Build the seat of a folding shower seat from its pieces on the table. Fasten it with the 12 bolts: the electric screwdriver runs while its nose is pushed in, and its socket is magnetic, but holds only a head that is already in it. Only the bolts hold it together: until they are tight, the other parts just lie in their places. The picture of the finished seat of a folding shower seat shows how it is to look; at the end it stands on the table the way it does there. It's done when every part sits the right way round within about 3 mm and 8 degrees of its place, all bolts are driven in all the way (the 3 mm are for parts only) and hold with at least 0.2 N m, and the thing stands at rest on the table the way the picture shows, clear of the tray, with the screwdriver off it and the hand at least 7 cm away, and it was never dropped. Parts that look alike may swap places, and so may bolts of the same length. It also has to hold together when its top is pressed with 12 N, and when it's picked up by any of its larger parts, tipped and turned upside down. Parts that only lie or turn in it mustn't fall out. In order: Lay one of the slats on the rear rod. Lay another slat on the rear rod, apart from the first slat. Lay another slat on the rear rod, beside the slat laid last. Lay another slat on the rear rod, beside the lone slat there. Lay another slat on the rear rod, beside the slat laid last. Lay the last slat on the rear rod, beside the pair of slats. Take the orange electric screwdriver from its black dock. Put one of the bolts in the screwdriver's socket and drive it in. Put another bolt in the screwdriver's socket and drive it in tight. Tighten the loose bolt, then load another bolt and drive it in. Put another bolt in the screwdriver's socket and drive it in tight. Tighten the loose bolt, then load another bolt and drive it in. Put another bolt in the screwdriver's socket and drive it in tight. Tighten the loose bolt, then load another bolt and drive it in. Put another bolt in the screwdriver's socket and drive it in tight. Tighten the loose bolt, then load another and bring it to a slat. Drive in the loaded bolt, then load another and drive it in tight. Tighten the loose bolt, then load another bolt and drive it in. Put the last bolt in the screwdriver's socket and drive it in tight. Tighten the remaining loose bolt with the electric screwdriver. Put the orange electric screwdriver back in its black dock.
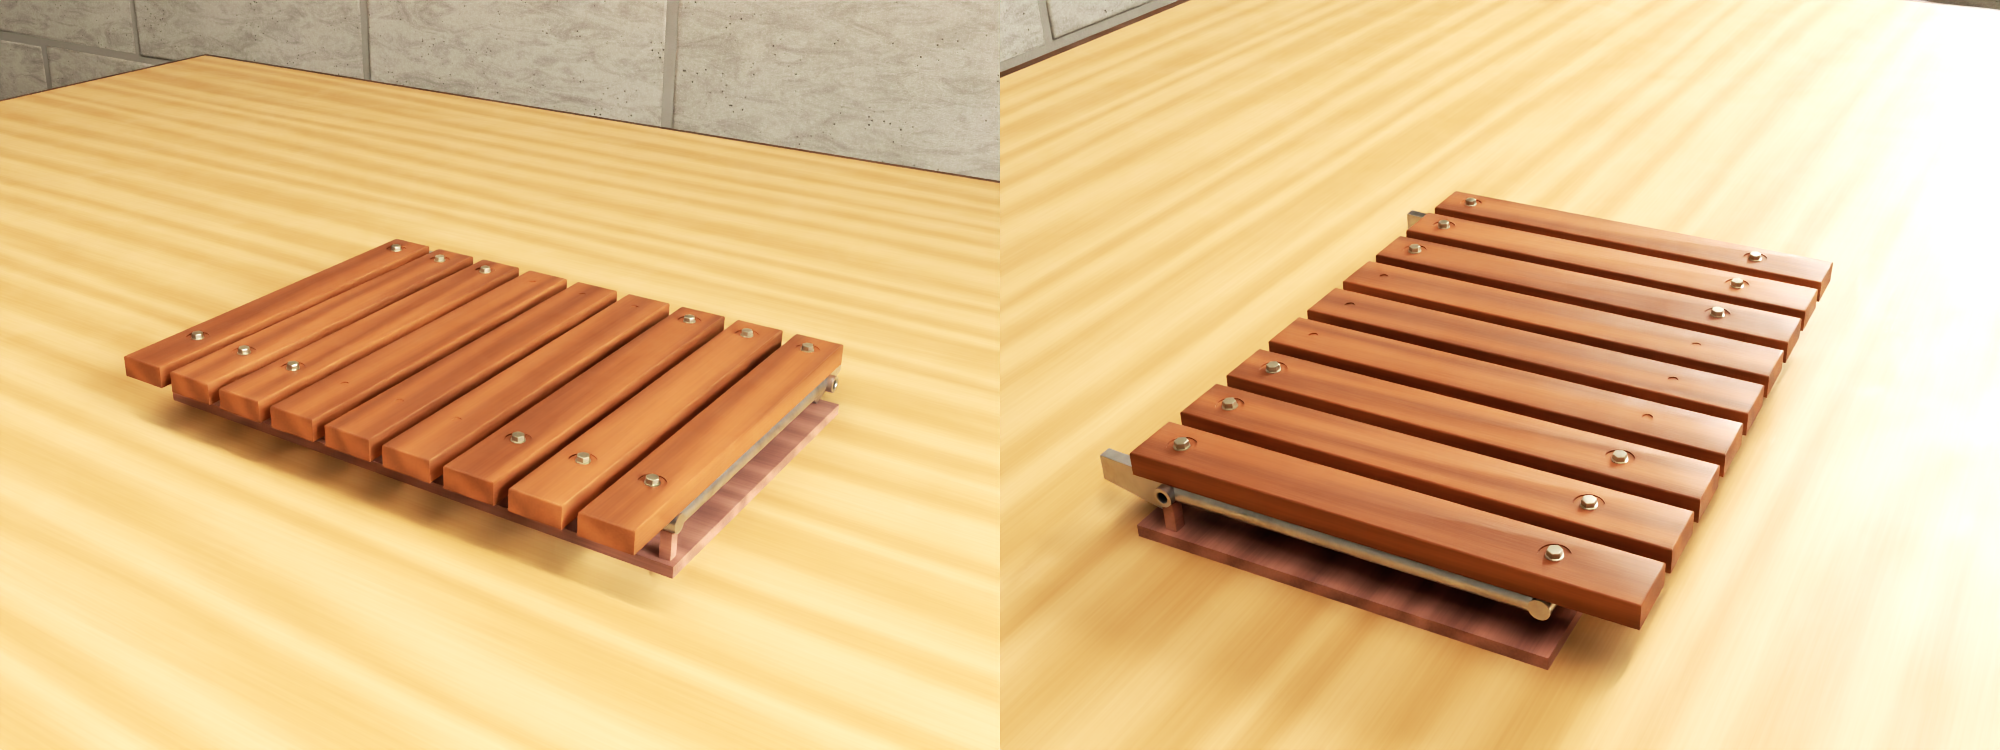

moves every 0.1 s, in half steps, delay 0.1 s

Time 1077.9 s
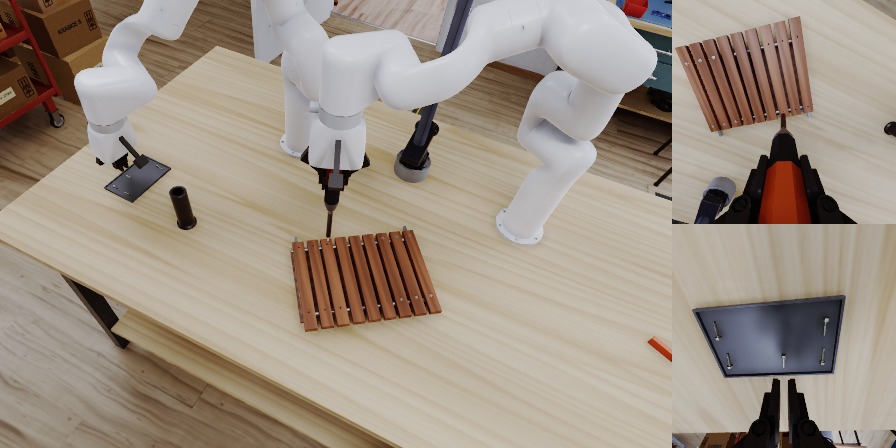C551 R376708464485598516444505417008e462588490 L512657406500600501400500503031e617584425

hold
R500502500
hold
hold
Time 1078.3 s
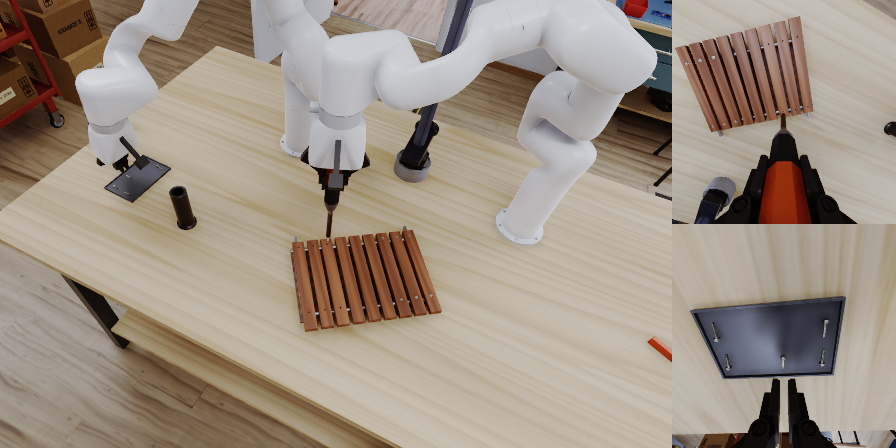C551 R376709464485598516444505417008e462588489 L512657406500600501400500503031e617584425

hold
hold
hold
hold
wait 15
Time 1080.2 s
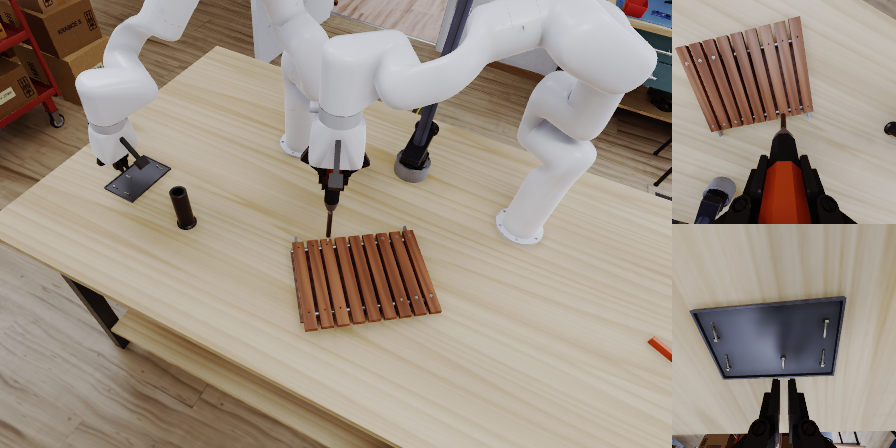C551 R376709464485598516444505417007e462588489 L512657406500600501400500503031e617584425

hold
hold
hold
hold
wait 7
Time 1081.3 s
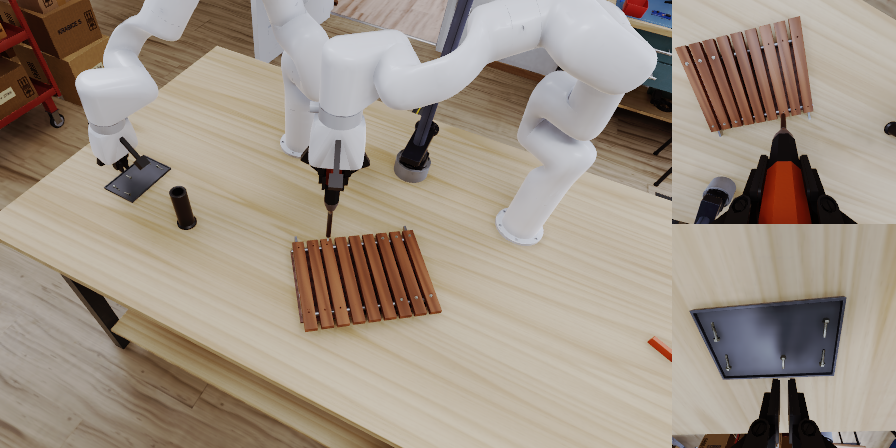C551 R376709464485598516444505417007e462588489 L512657406500600501400500503031e617584425

hold
hold
hold
hold
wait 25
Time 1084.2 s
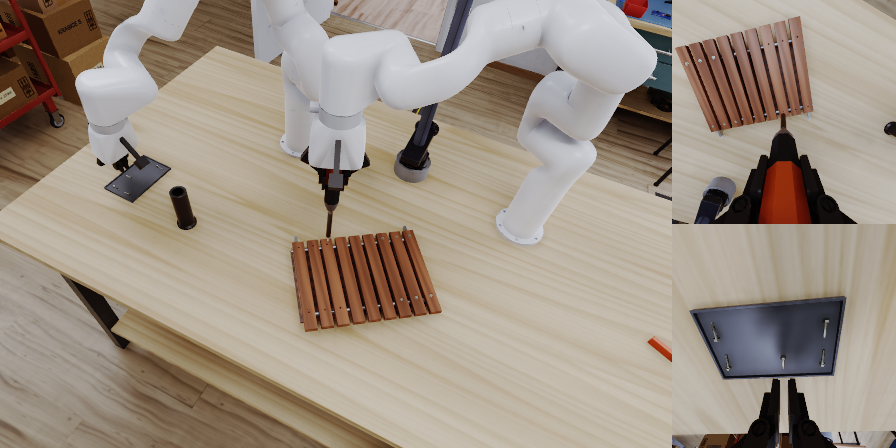C551 R376709464485598516444505417007e462588489 L512657406500600501400500503031e617584425

hold
hold
hold
hold
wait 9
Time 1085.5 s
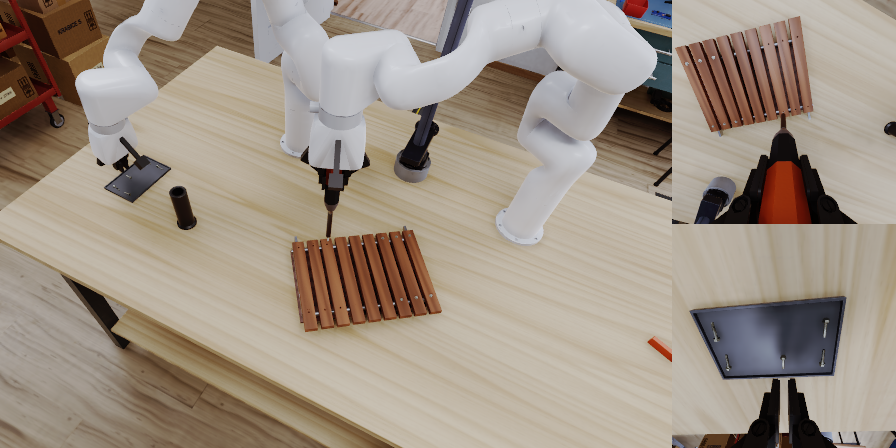C551 R376709464485598516444505417007e462588489 L512657406500600501400500503031e617584425

hold
hold
hold
hold
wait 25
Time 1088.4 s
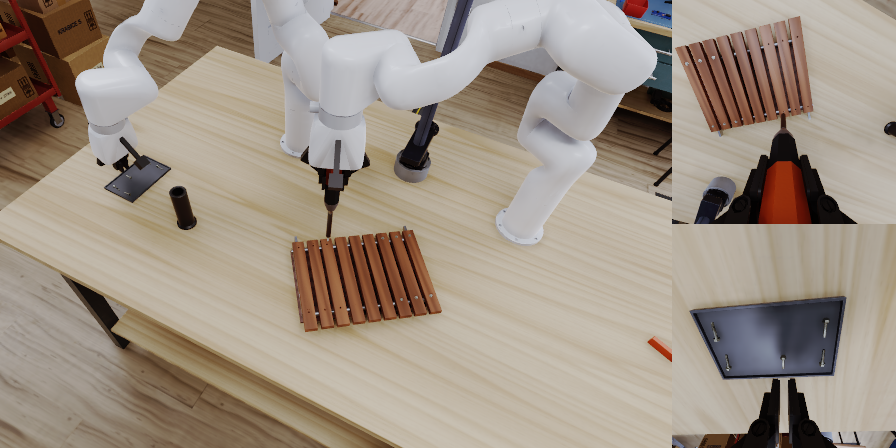C551 R376709464485598516444505417007e462588489 L512657406500600501400500503031e617584425

hold
hold
hold
hold
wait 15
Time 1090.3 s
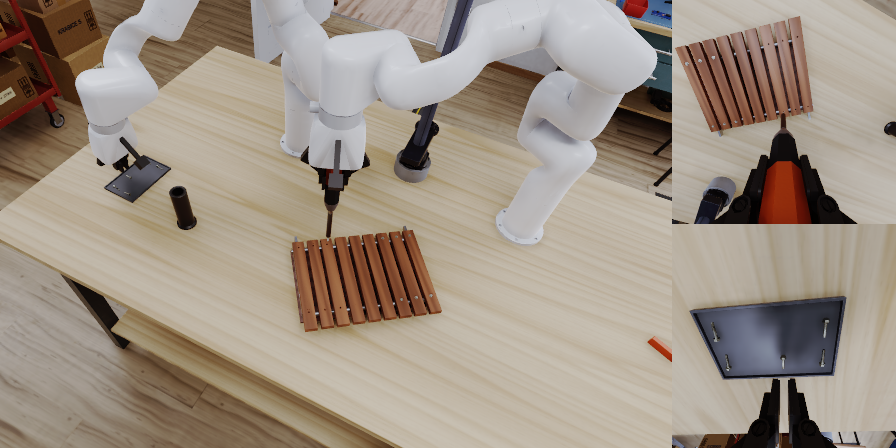C551 R376709464485598516444505417007e462588489 L512657406500600501400500503031e617584425

L500502500
L500504500
L500506500
L500504500
L500504500
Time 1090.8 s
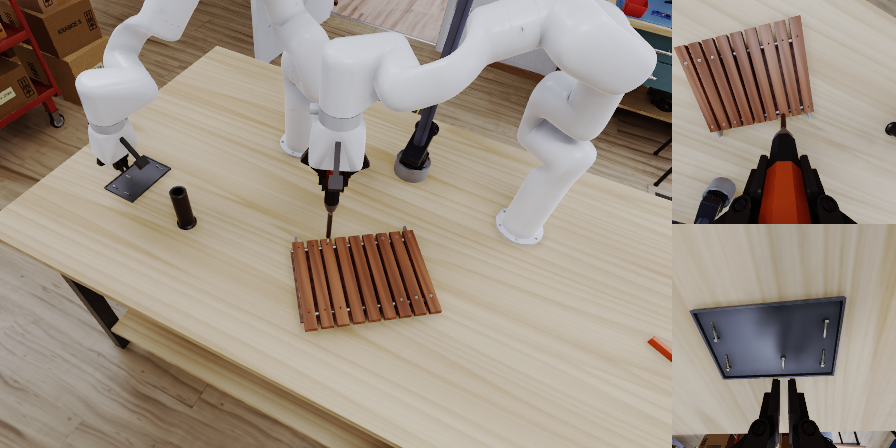C551 R376709464485598516444505417007e462588489 L512658406500600501400500503031e616584425

L500504502
L498504502
L498506502
L500506500
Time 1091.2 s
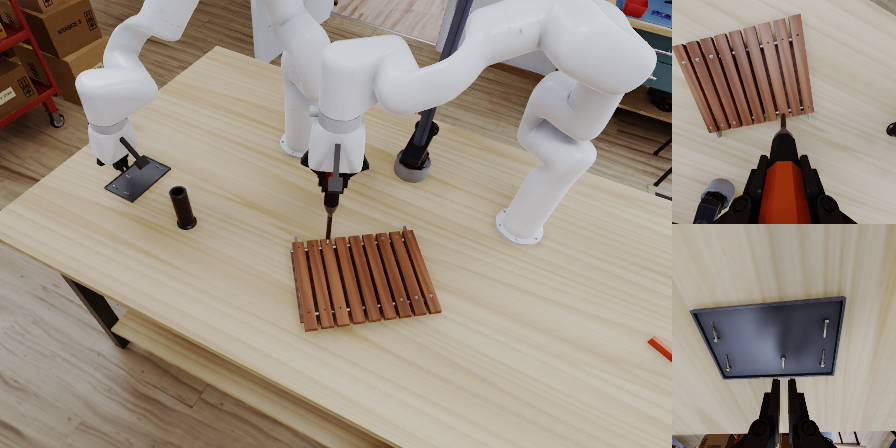C551 R376709464485598516444505417007e462588489 L511660406500600501400500503031e616585425

L500506500
L500504500
L500504500
L500506500
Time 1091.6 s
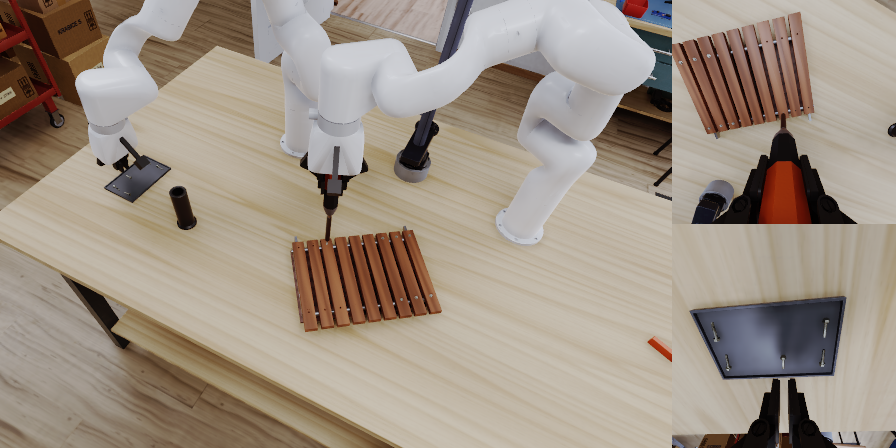C551 R376709464485598516444505417007e462588489 L511661407500600501400500503031e616585425

L500506500
hold
hold
hold
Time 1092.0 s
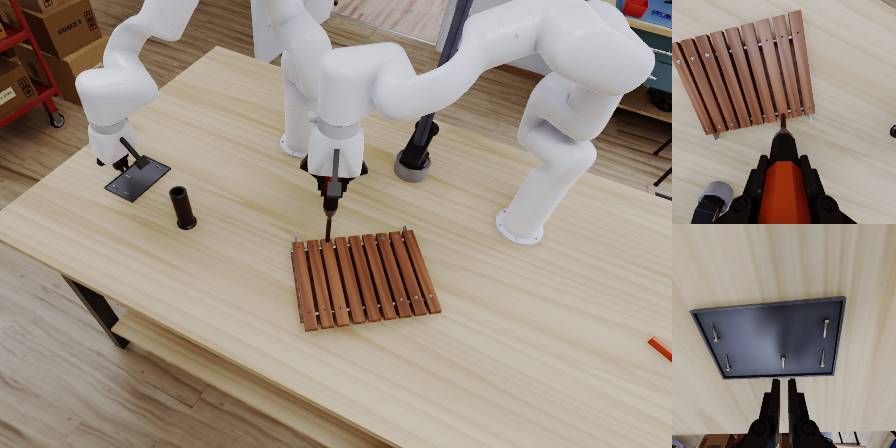C551 R376709464485598516444505417007e462588489 L511662407500600501400500503031e616585424

hold
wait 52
L500500502
L500502502
L502504502
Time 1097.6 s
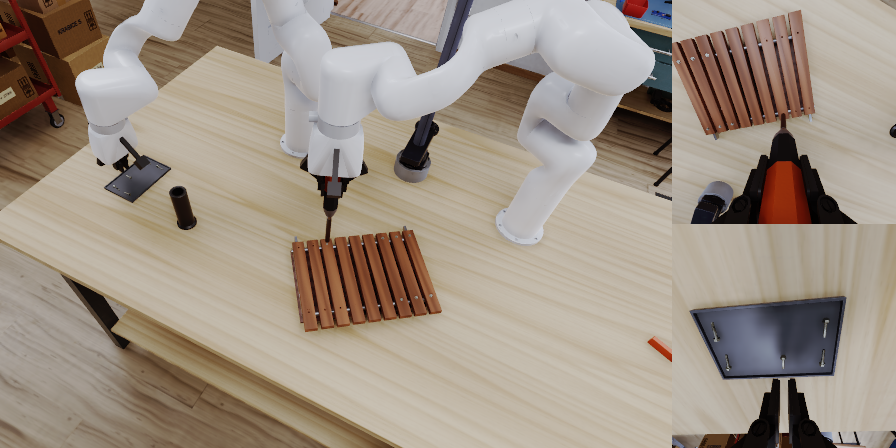C551 R376709464485598516444505417007e462588489 L511662407500600501400500503031e616585425

L502504500
L500504500
L500502500
L502504502
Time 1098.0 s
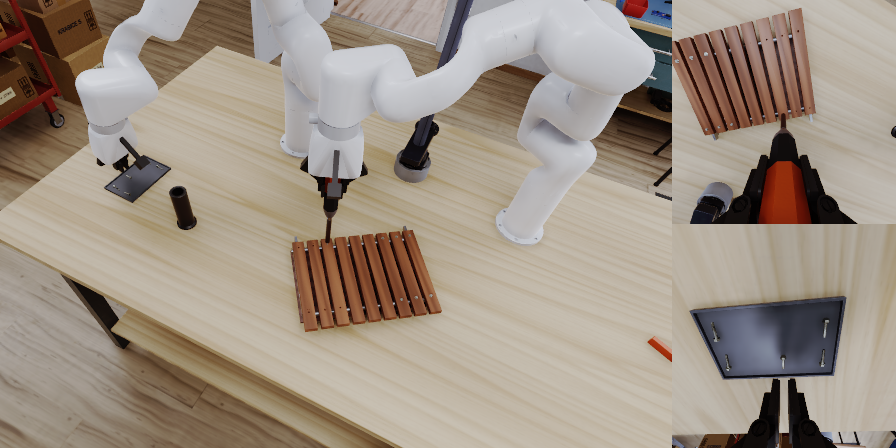C551 R376709464485598516444505417007e462588489 L511663407500600501400500503031e616585425

L502504502
L500504502
L500504502502500500500
hold
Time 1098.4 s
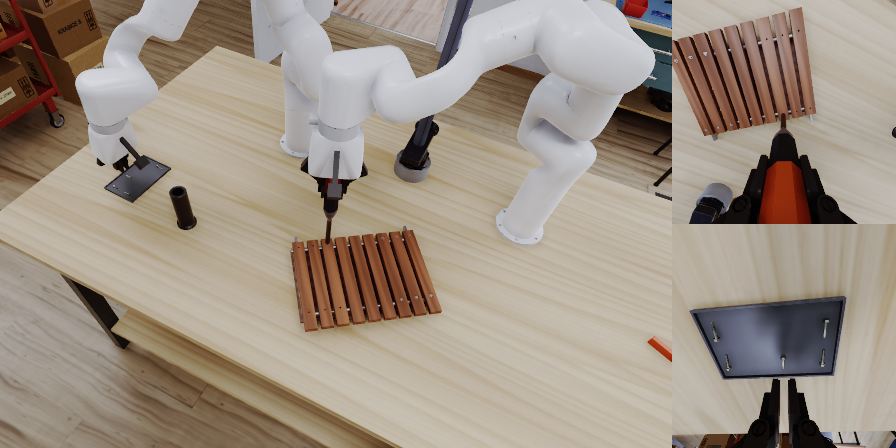C551 R376709464485598516444505417007e462588489 L512664407500600501400500503031e616585425

hold
hold
hold
Le502500490
hold
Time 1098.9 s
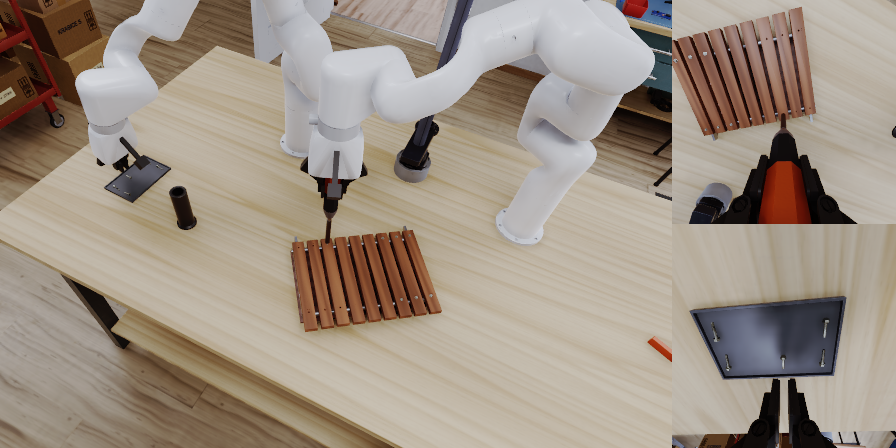C551 R376709464485598516444505417007e462588489 L512664407500600501400500503031e616585425

hold
hold
hold
hold
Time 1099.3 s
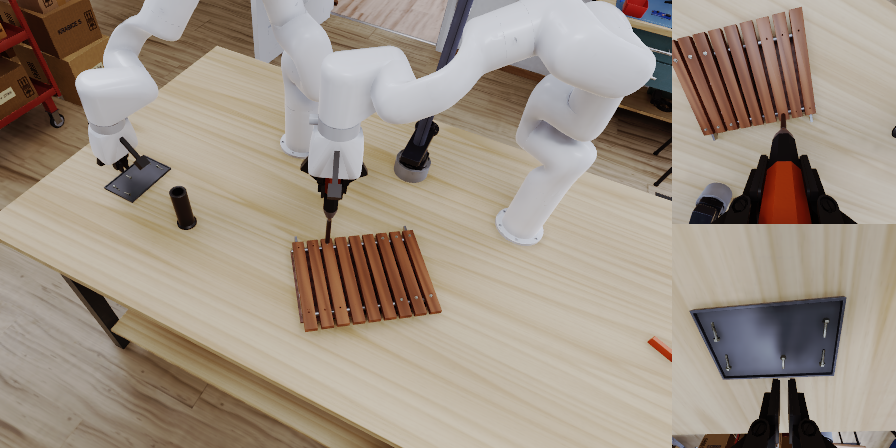C551 R376709464485598516444505417007e462588489 L512664407500600501400500503031e616585423

hold
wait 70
L502508500
L504514501
L504520501
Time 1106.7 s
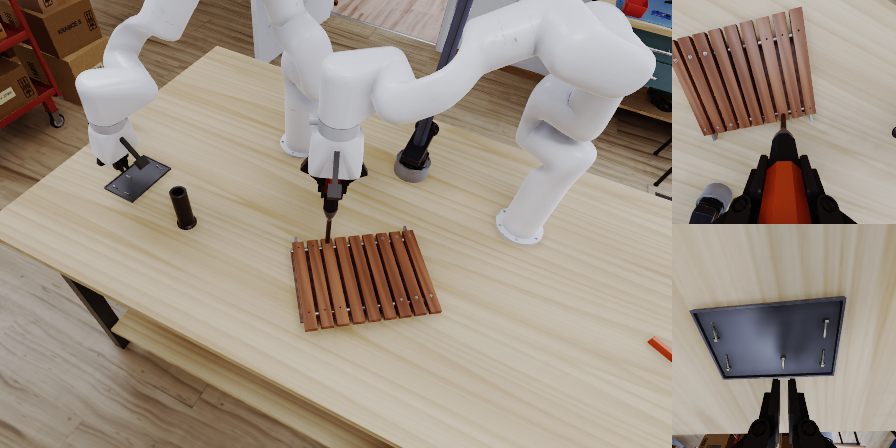C551 R376709464485598516444505417007e462588489 L512665407499600501400499503031e616585424

L504518501
L502516498
hold
L502516500
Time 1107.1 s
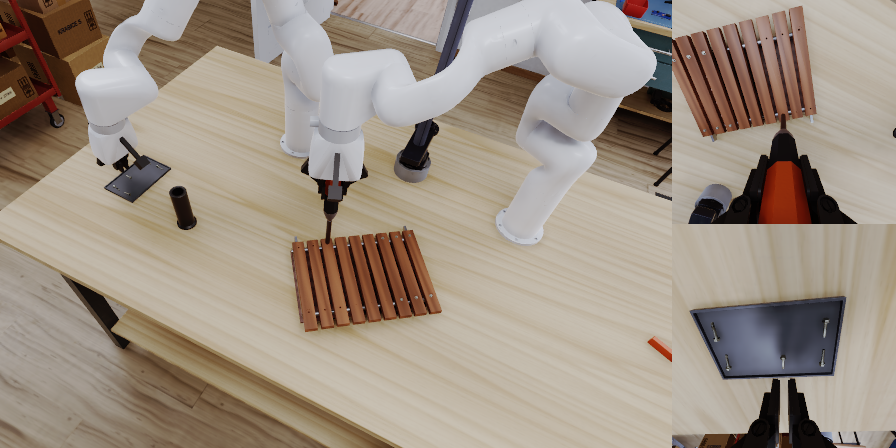C551 R376709464485598516444505417007e462588489 L512665407499600501400499503031e616585423

hold
hold
hold
R500504500500500498500
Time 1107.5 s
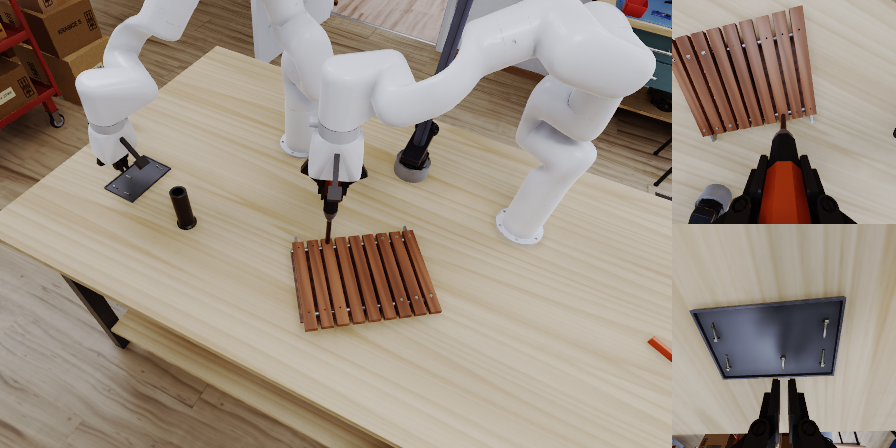C551 R376709464485598516444505417007e462588489 L512665407499600501400499503031e616585423

R500520502497502493500 L502514502
R502532502495502491500
R501530504497502493500 L502516502
R500516500498500498500
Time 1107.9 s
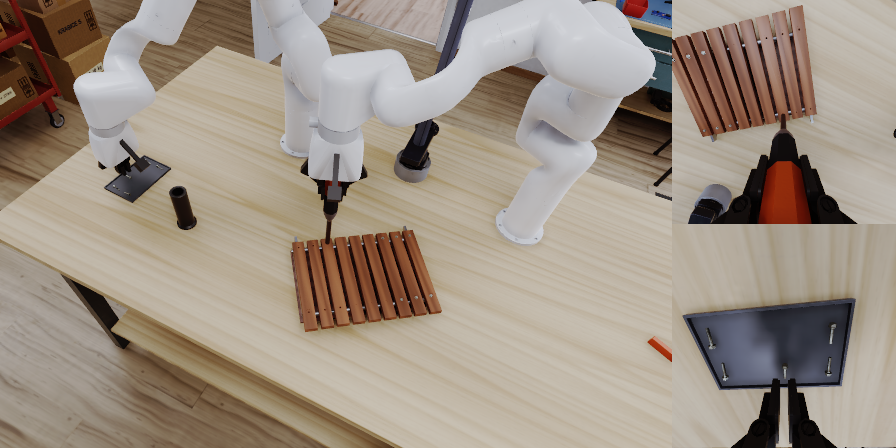C551 R376713464490598514444506418007e459590489 L512665407500600501400500503031e616585423

R497510504e491504507
R502510502 L502514500
R500508500 L502508500
R500508498 L502502500
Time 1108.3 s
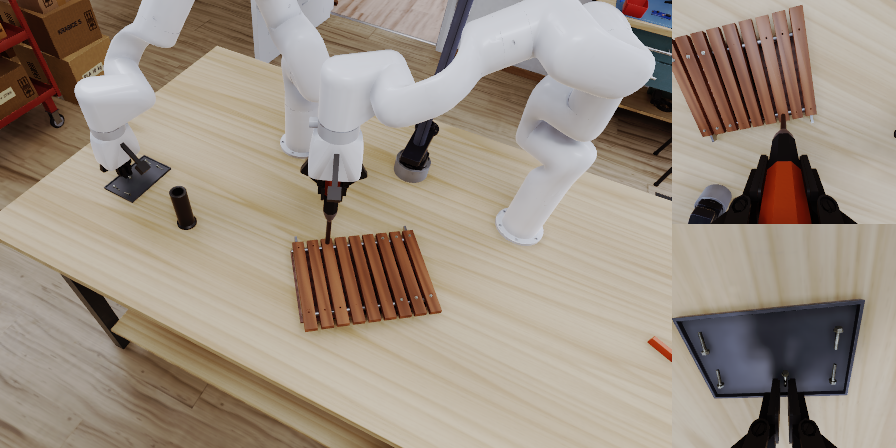C551 R376715464490599514444506418007e457591489 L512666407500600501400500503031e616585423

L500496502
R500502500500500500492 L500492502
L500490502
L500488500
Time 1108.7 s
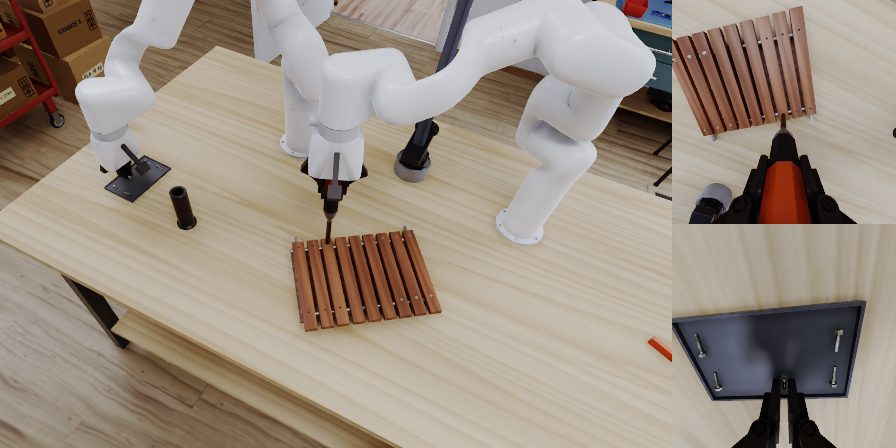C551 R376716464490599514444506418005e456591489 L512665407499600501400499503031e616585423

L498488500
hold
hold
hold
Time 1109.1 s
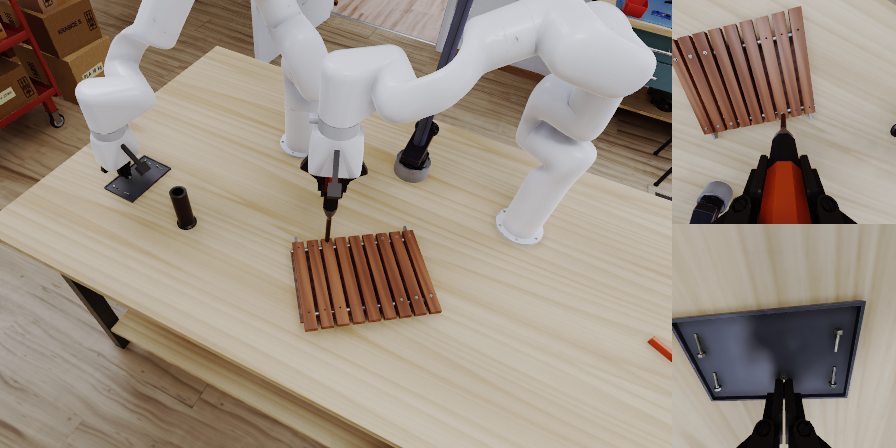C551 R376716464490599514444506418002e456591489 L512664407500600502400499503031e616585423

hold
hold
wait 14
R500486500 L495490505
R500464500 L490480513
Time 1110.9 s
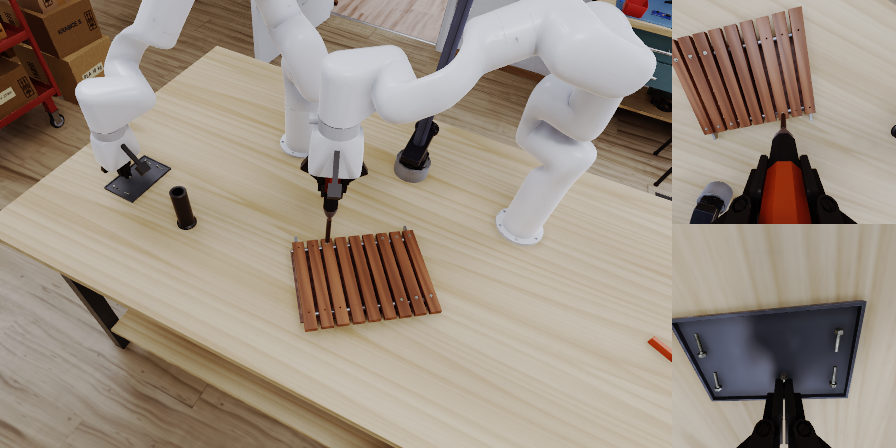C551 R376716465491599514444507418002e457591489 L511663407500600502400499503031e616585423

R511452496495500495500 L477468529
R536462490490500488500 L464464545
R570480483483502479500 L453460561
R592488472478502472500 L449454567
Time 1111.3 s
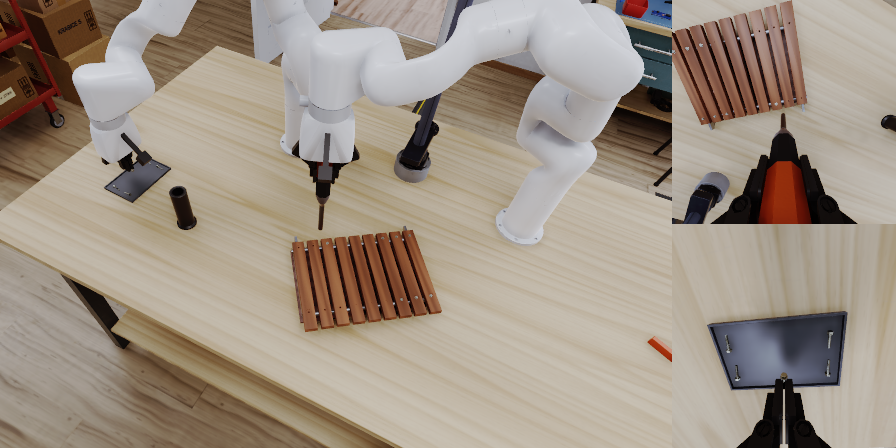C551 R383708462498600507444505417002e463586493 L504656416500600502400499503031e611587423

R608494471473504465500 L447454566
R617494468471504465500 L449454565
R617494468471504465500 L461466554
R617496468472502463500 L471476538
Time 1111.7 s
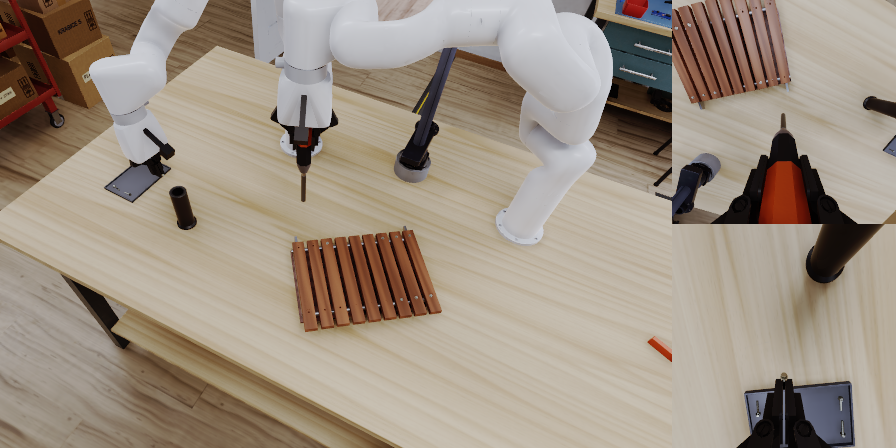C551 R407706456521597489443503418002e472583497 L494647429500600502400500503031e601592424

R616496470470502463500 L481496519500500500500
R614496472470502463500 L491514507
R616496474470502463500 L498516500
R616496474472502463500 L500506498
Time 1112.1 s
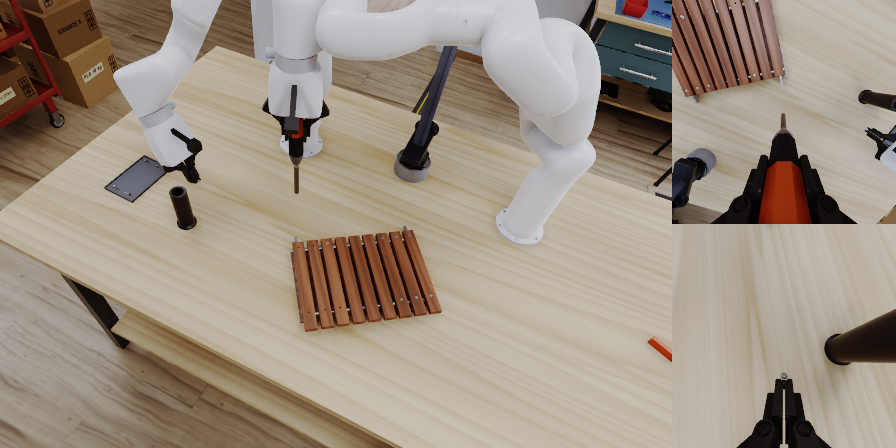C551 R431706451545584470442501418002e476582499 L492649431500600502400500503031e598594424

R620496473472504463500
R615492468472504463500
R615492468472502463500
R616492470470502463500
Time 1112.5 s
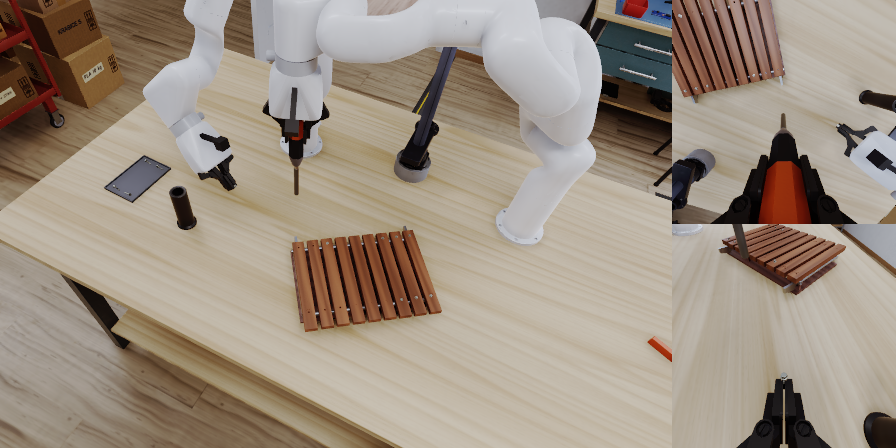C551 R455704445563562454441501419002e477582498 L492649431500600502400500503031e598594424

R620494473472502463500
R616492474472502463500
R604494474477502468500
R581496475484504477500
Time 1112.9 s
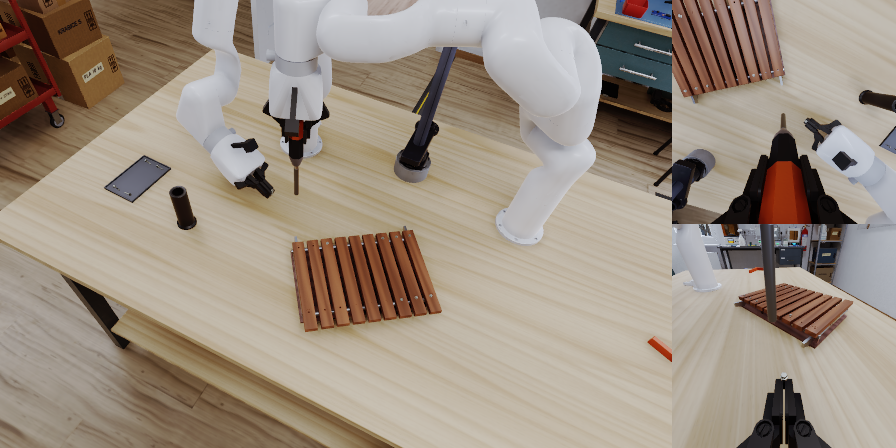C551 R477703440575538445440500420002e472583496 L492649431500600502400500503031e598594424

R561500474490502488500
R547502473497500495500
R526502480
R511500492
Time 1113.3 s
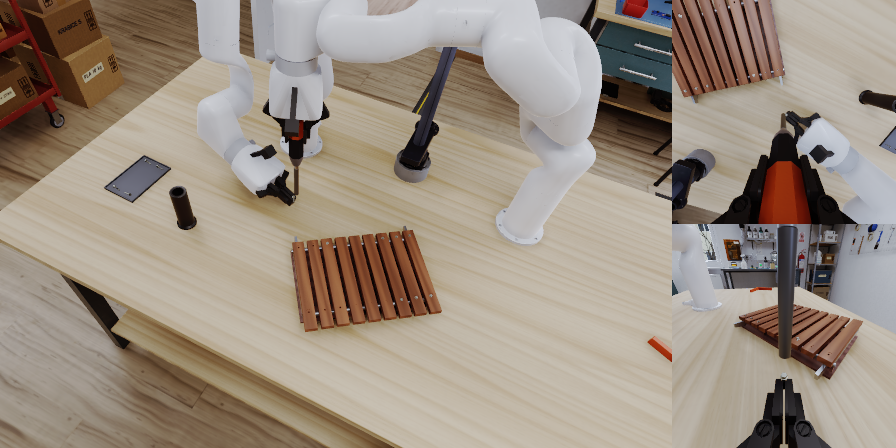C551 R489703434577529443440501420002e468585492 L492649431500600502400500503031e598594424

hold
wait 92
L500502500
L500506502
L500508502
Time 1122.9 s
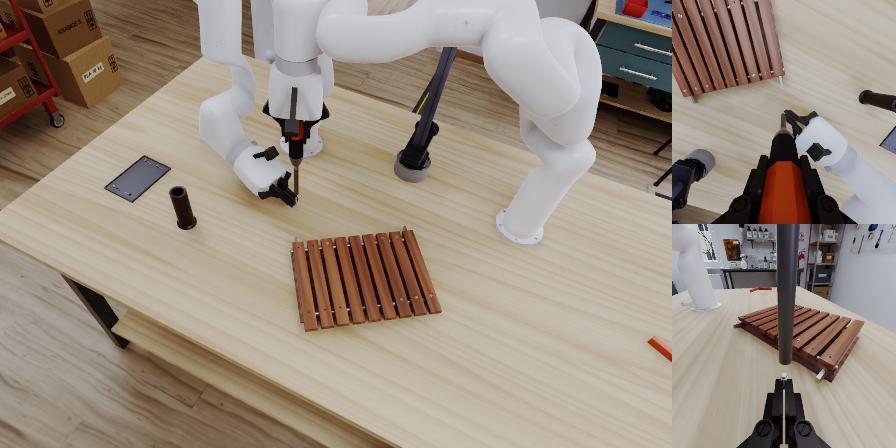C551 R489703434577529442440501420002e469585492 L492650431500600502400500503031e598594424

L500508502
L500508500
L500508500
L500506500
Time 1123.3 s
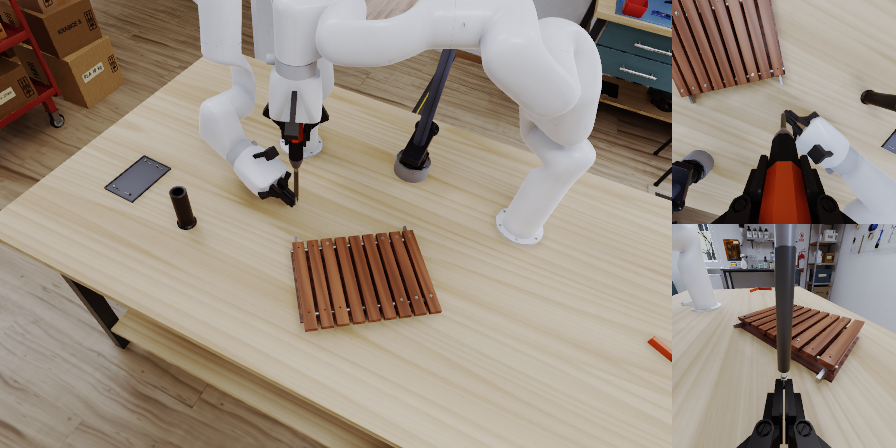C551 R489703434577529442440501420002e469585492 L492652431500600502400500503031e598594424

L500506502
hold
hold
hold
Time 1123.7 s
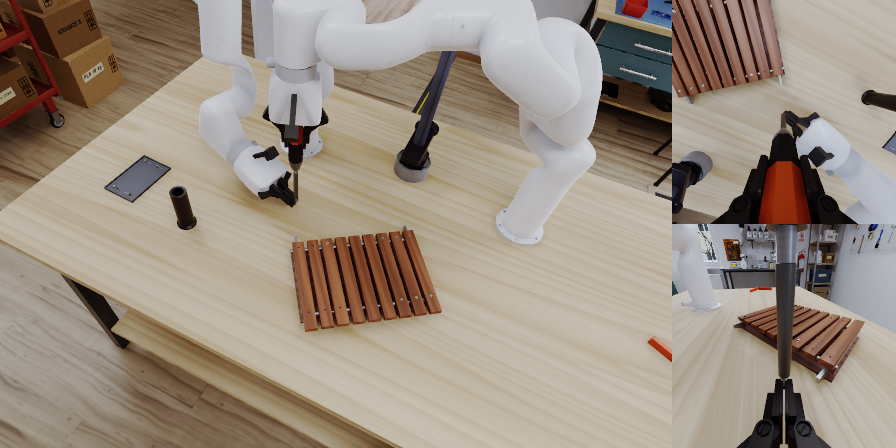C551 R489703434577529442440501420002e469585492 L492653432500600502400500503031e598594424

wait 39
L500500500
L500506500
L502512500
R500498500 L502514500
L500518500
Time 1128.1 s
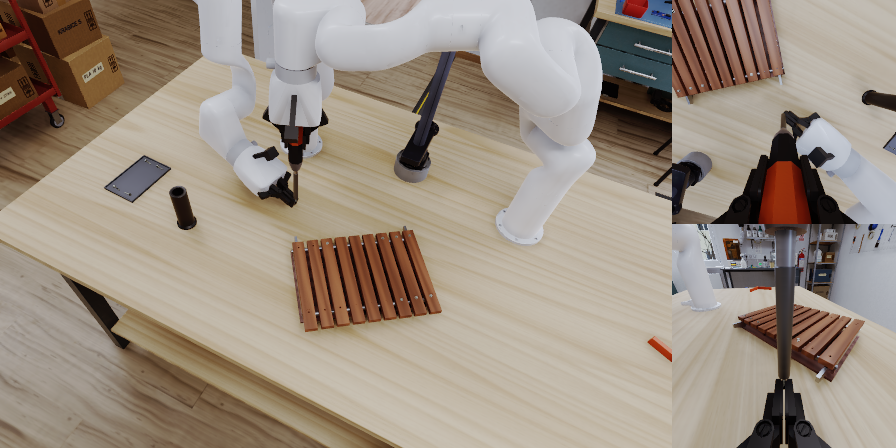C551 R489704434576529442440501420002e469585492 L492654432499600502400499503031e598594424

L500518500
L500518500
hold
hold
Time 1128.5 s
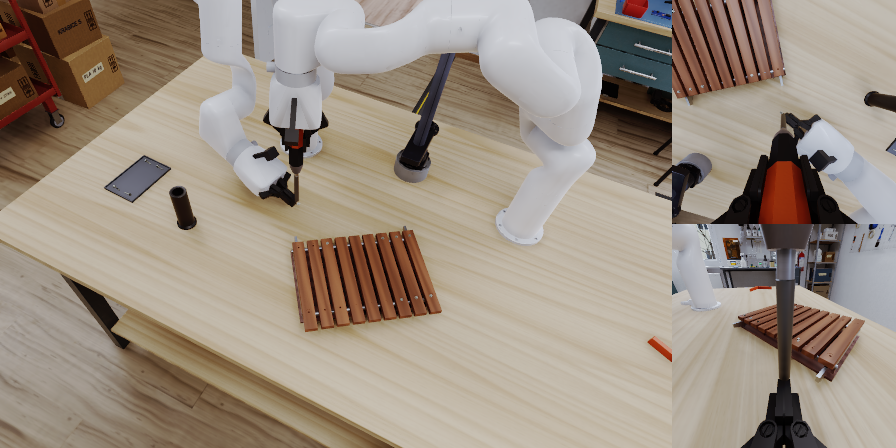C551 R489704434576529442440501420000e469585492 L492656431500600501400500503031e598594424

L499504504
L499500504
R500500500500500500500 L500498500500500500500
hold
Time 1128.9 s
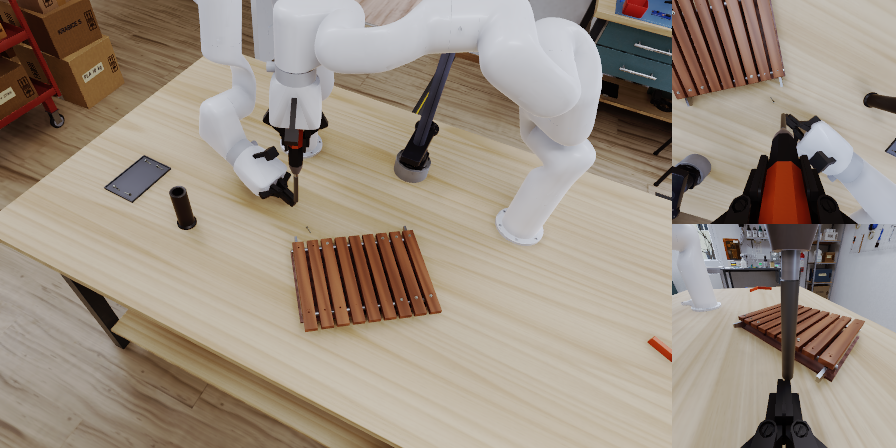C551 R489703434576529442440501420000e469585492 L492655431500600500400500503031e598594424

hold
hold
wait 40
L500496500
L500488500
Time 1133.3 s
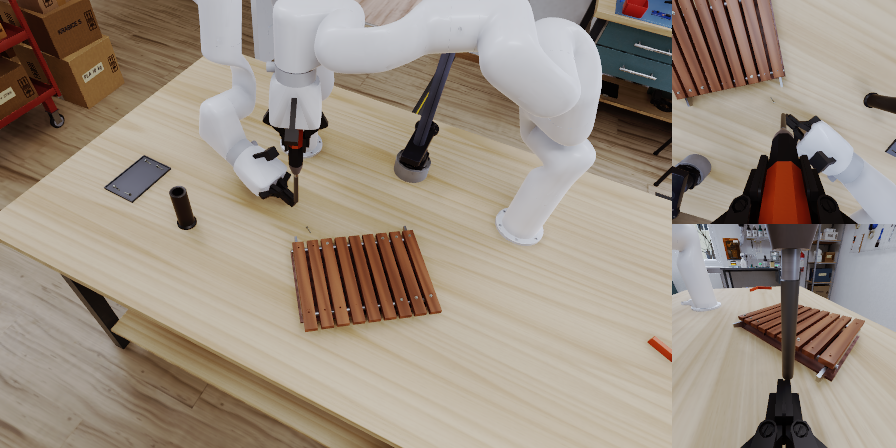C551 R489704434576529442440501420000e469585492 L492655431500600500400500503031e598594424

L500480500
L500476502
L500478502
L500480502
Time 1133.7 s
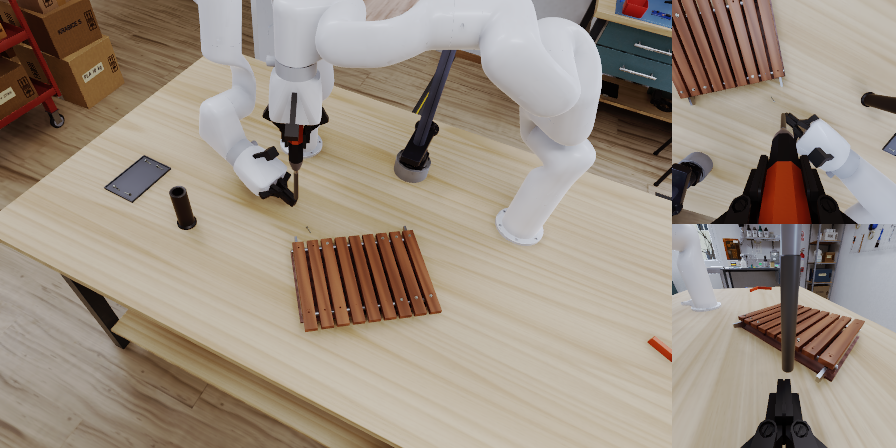C551 R489703434576529442440501420000e469585492 L492652431500600500400500503031e598594424

L498478500
L500480500
L500484502
L500490500
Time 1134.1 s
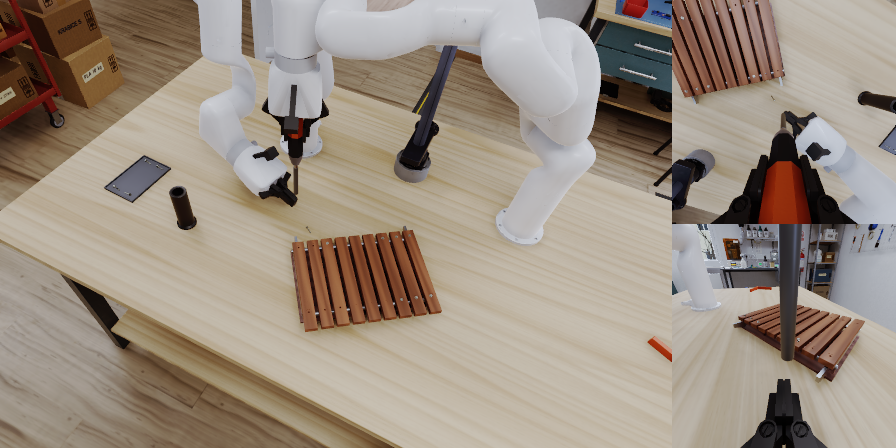C551 R489703434576529442440501420000e469585492 L492648431500600500400500503031e597595424

hold
hold
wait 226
R500498500 L502498498
R500480500 L520500491
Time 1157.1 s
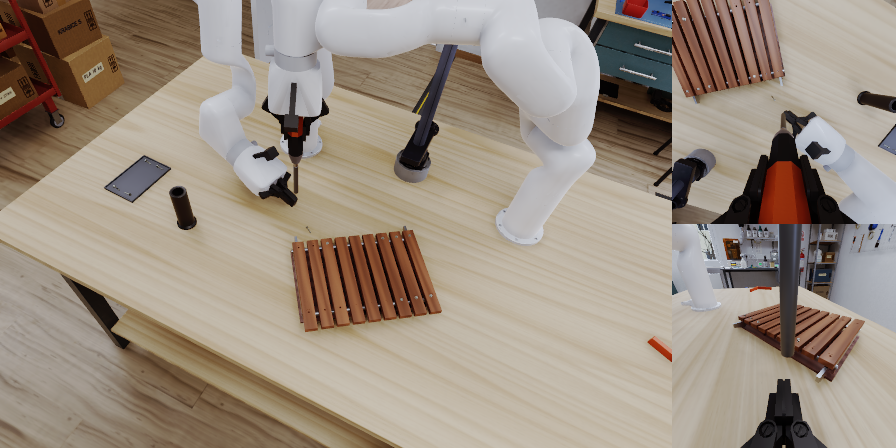C551 R489703434576529442440501420000e469585492 L492648431500600500400500503031e597595424

R502460500504502499500 L542500479
R503460496524510492500 L569500463
R509478493545520483514 L591504454502500500500
R510492491563528476506 L604506448
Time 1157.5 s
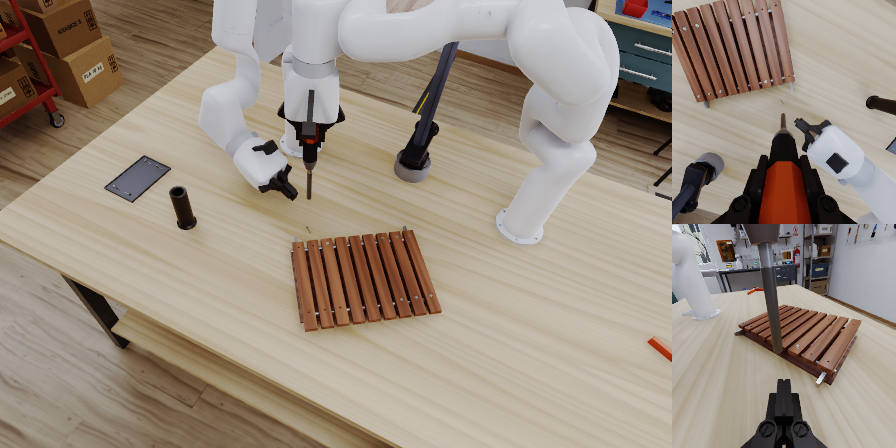C551 R490697434574534442435517426000e484580498 L505648425500600501400500503031e612586425

R510502491571534473500 L602504448
R510504489573538474500 L597504451500500500500
R510506491573540474493 L593504454
R510506491573544475500 L573502465502500500500
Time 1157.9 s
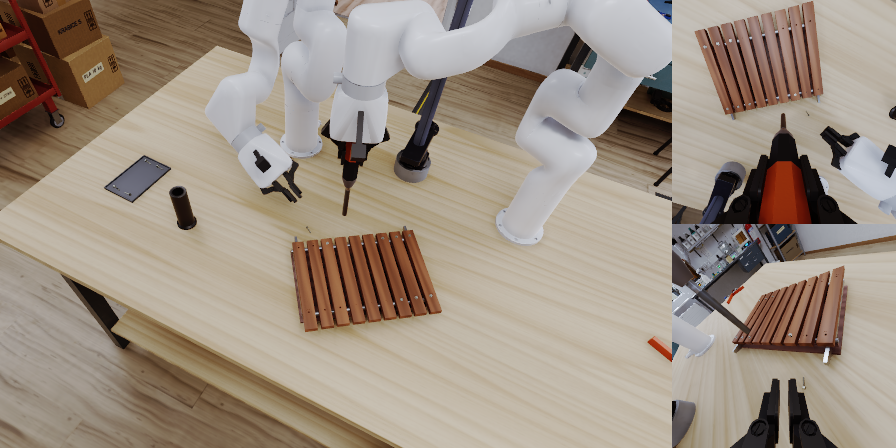C551 R492697432568551447428561467001e500580504 L526650415499600501400499503031e631580434

R510506491571550477506e553508545 L549502474
R512506490568554479500e534508554 L527500484
R512506490566556478504e518508550 L509498495
R510504487564560480500
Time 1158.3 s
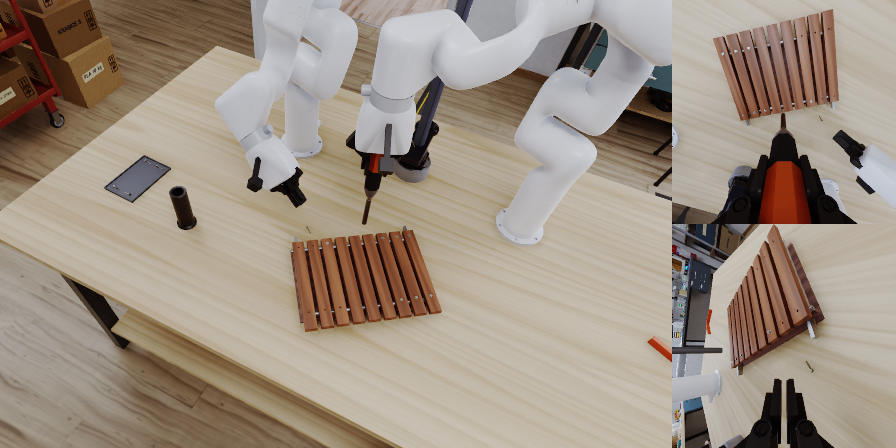C551 R494698430558566453438574527007e507581513 L533650411499600502400499503031e637580437

R510504489564564482500
R510504489559566485500
R510504489557568487500 L500498500
R510504489553568488500
